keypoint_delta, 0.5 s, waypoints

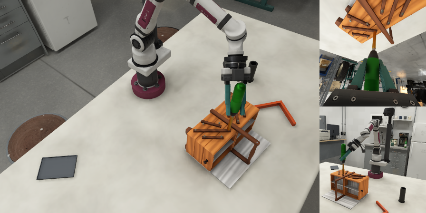R 202 636 482, -1 74 -68, 100 0 -1, 32. Camera 921, -5 78 63, 100 6 0

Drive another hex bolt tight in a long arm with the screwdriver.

R500502499531502502469502502
